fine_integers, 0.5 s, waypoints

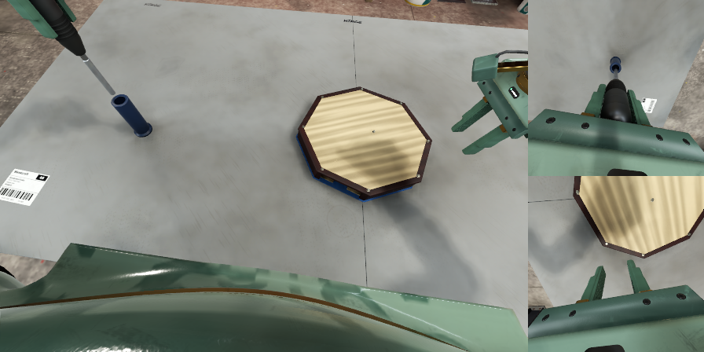R 456 -330 160, -1 0 -100, 99 17 0, 40. L 495 390 285, -1 0 -100, -99 15 1, 36. Base. Camera 168 9 495, 43 6 -90, 14 -99 0
45560,-33029,15998,-20233,-23940,2,3994,49454,38991,28483,20442,-23817,-100,3647,0,0,0

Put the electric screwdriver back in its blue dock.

45546,-33041,16003,-20233,-23939,-3,3994,49535,39016,26736,20460,-23834,83,1449,0,1,0
